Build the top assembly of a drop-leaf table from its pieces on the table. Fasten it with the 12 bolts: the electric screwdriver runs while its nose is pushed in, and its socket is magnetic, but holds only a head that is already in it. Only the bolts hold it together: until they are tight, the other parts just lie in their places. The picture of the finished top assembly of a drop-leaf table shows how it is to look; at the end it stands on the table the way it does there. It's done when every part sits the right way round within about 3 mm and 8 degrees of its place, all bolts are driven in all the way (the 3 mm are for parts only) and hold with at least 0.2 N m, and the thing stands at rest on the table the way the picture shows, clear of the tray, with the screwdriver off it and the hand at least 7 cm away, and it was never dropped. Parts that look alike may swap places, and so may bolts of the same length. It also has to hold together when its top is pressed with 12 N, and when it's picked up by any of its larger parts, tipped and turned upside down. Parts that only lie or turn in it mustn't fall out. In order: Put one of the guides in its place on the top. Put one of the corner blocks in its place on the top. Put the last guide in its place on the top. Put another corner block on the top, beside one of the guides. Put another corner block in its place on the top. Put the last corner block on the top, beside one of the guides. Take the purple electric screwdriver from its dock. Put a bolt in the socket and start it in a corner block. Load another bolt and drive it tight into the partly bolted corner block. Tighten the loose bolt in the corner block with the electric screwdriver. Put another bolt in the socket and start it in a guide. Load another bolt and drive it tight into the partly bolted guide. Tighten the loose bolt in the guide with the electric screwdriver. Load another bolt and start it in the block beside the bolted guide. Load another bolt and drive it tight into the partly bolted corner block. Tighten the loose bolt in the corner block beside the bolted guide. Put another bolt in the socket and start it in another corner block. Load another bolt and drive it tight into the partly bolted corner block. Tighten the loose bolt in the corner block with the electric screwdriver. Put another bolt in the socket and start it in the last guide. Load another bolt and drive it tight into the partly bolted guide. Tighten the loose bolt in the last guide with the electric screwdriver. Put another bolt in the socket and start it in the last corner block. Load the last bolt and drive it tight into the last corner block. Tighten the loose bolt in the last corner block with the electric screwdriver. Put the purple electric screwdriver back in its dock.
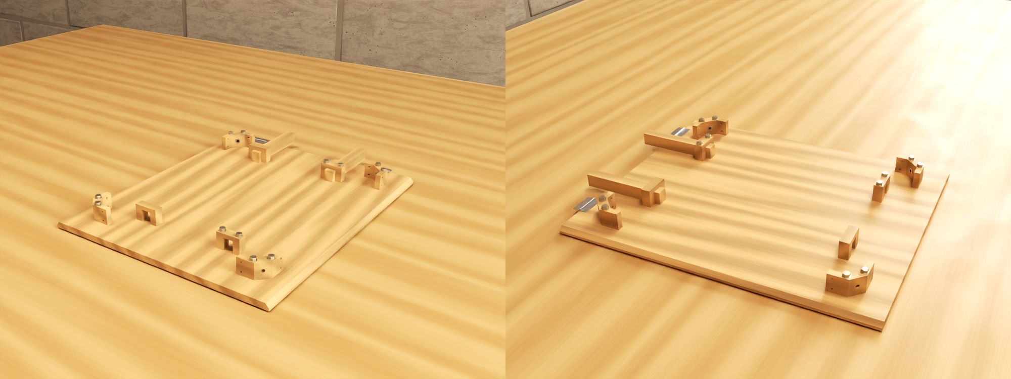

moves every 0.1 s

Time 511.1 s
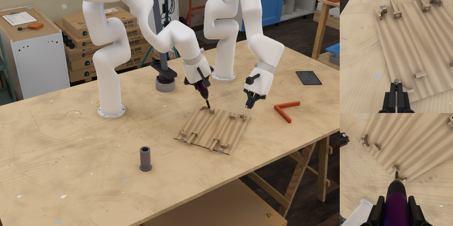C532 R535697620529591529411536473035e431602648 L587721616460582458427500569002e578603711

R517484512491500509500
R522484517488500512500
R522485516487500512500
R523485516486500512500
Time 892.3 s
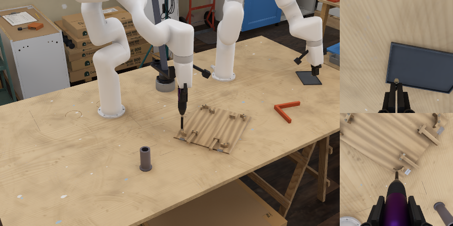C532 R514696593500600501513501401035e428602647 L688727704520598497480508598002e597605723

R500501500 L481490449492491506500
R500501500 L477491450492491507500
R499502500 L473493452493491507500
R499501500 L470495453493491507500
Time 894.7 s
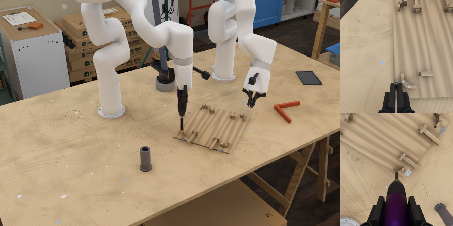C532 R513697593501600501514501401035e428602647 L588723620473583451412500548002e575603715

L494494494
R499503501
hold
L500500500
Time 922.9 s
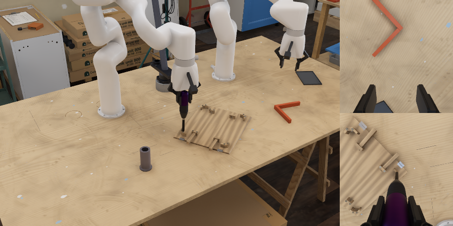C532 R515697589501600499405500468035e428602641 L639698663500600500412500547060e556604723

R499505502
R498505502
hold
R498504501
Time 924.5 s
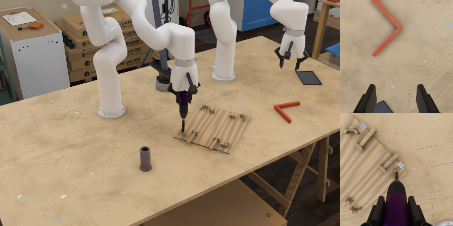C532 R515698589501600500405501468035e428602641 L639698663500600500412500547060e556604723

hold
hold
hold
hold
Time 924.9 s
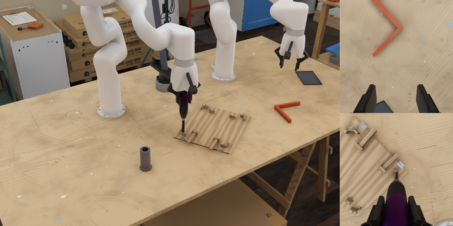C532 R515698589501600500405501468035e428602641 L639698663500600500412500547060e556604723

R499503501
hold
hold
hold
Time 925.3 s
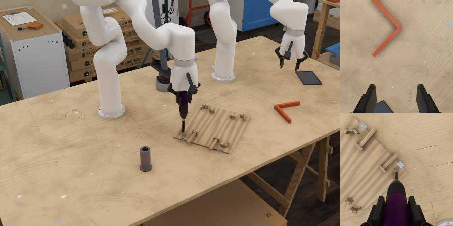C532 R515698589501600499405501468035e428602641 L639698663500600500412500547060e556604723

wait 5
R499504501
R499505501
hold
R499505501
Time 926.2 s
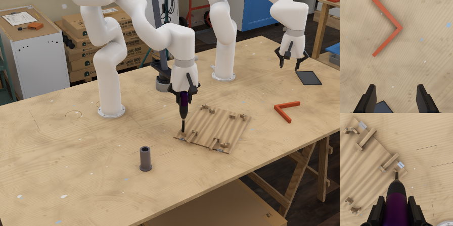C532 R515698589501600499405501468035e428602641 L639698663500600500412500547060e556604723

hold
R498505501
hold
hold
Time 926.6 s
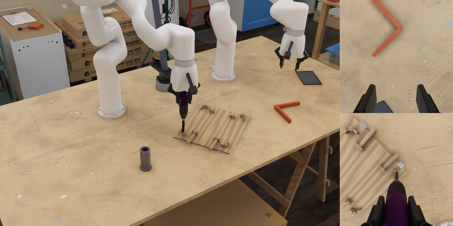C532 R515698589501600499405501468035e428602641 L639698663500600500412500547060e556604723

hold
hold
hold
R499505501
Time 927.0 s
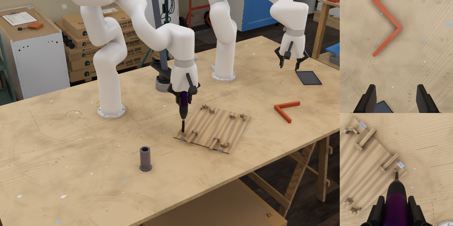C532 R515698589501600499405501468035e428602641 L639698663500600500412500547060e556604723

hold
hold
hold
R499505501
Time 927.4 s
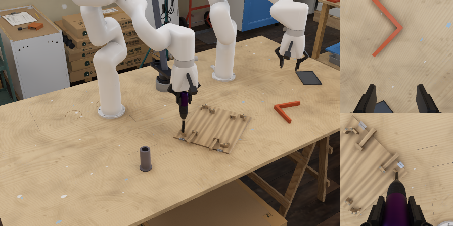C532 R515698589501600499405501468035e428602641 L639698663500600500412500547060e556604723

hold
hold
R498504501
hold
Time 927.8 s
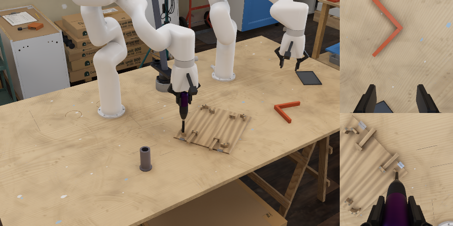C532 R515699589501600499405501468035e428602641 L639698663500600500412500547060e556604723

R498505501
hold
hold
hold
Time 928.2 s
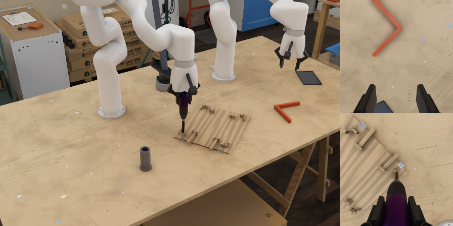C532 R515699589501600499405501468035e428602641 L639698663500600500412500547060e556604723

R499505501
hold
hold
hold
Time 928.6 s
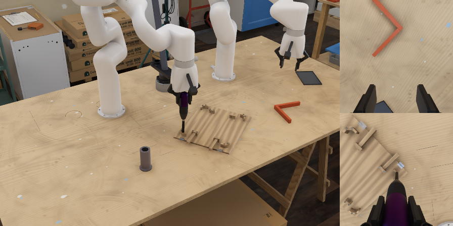C532 R515699589501600499405501468035e428602641 L639698663500600500412500547060e556604723

hold
hold
hold
hold
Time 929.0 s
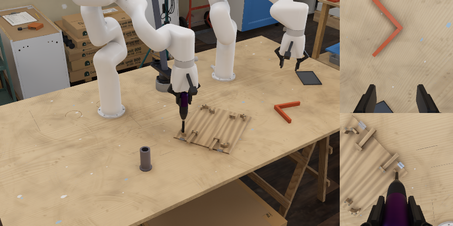C532 R515699589501600499405501468035e428602641 L639698663500600500412500547060e556604723

R499505501
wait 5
R499503501
R499500501
R499500501
R500500501
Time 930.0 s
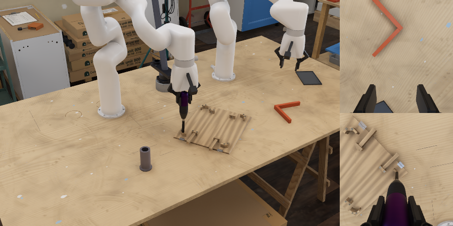C532 R515698589501600499405501468035e428602641 L639698663500600500412500547060e556604723

hold
hold
hold
hold
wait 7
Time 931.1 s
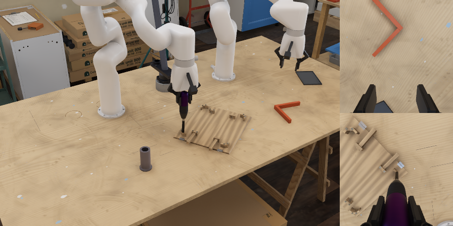C532 R515698589501600499405501468035e428602641 L639698663500600500412500547060e556604723

R498501499501500498500
R494501497503500495500
R488501493506500492500
R484502490508500489500
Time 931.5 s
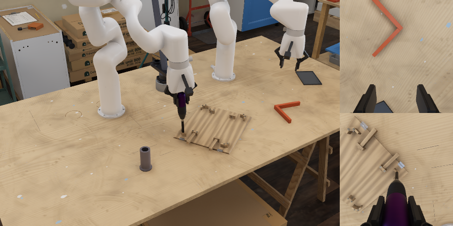C532 R512698587510599504406511468035e424602642 L639698663500600500412500547060e556604723

R481504489509500487500
R480505488509500486500
R481505488508500488500e484503497
R483505489507500490500
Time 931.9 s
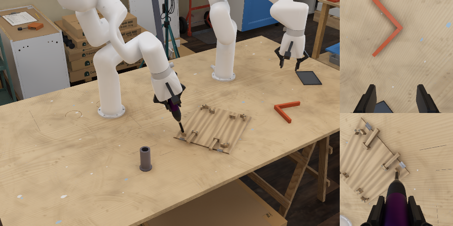C532 R504700582530594517411534471035e416604642 L639698663500600500412500547060e556604723

R487505491505501493500
R492503495503501496500
R496501497501500500500
R499498498
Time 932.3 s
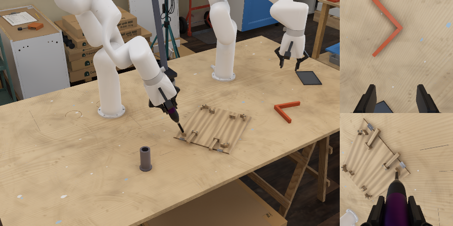C532 R501701580537591521413541473035e414604641 L639698663500600500412500547060e556604723

R500496498
R501495499
R500494499
hold
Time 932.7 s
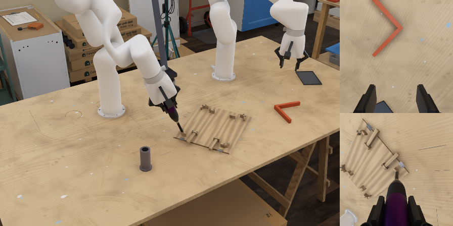C532 R501700580535591520412540473035e414604642 L639698663500600500412500547060e556604723

hold
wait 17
R500497500
R501491500
R504486502498500502500
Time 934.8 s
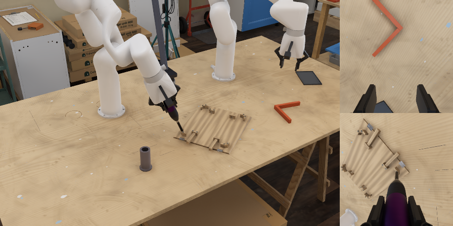C532 R501698580535591520412540473035e414604642 L639698663500600500412500547060e556604723

R510484509495500507500
R515485516493500512500
R519484518491500515500
R519485518490500515500
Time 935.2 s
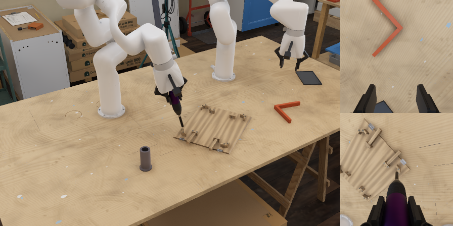C532 R506692585522597512408524470035e415604645 L639698663500600500412500547060e556604723

R519487520490500515500
R515490517492500513500
R511497513495499509500
R505502506497500505500
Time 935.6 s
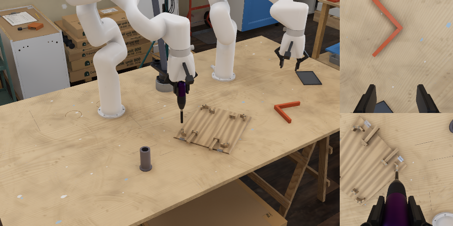C532 R513689592503600501405503468035e421603644 L639698663500600500412500547060e556604723

R502502502499500502500
hold
hold
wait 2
R500499500
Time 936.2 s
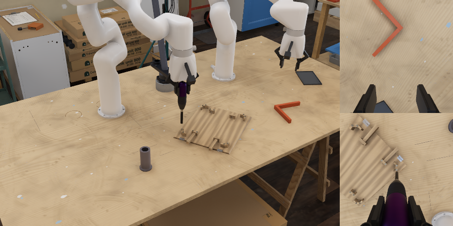C532 R513689592501600500405501468035e422603644 L639698663500600500412500547060e556604723

hold
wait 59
R500502500
R500507500
R500512500
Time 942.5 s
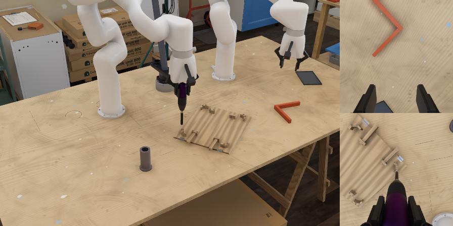C532 R513692592501600500405501468035e422603644 L639698663500600500412500547060e556604723

R500514500
R500511499
R499507500
R501502500
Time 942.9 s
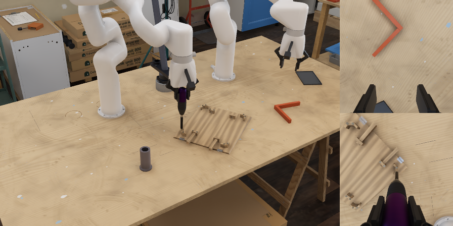C532 R513696592502600500405501468035e424602643 L639698663500600500412500547060e556604723

R500501500
R500501500
R500502500
R500503500
